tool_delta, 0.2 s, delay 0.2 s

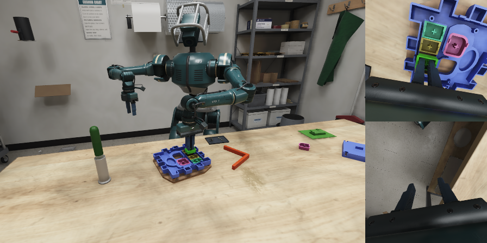R -312 326 1044, 0 100 0, 69 0 -73, 52. L 24 407 739, 0 100 0, -90 0 -43, 9. Base. Camera 466, -1 35 94, 100 2 0

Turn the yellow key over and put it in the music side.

L501501508500500500492 B500500500
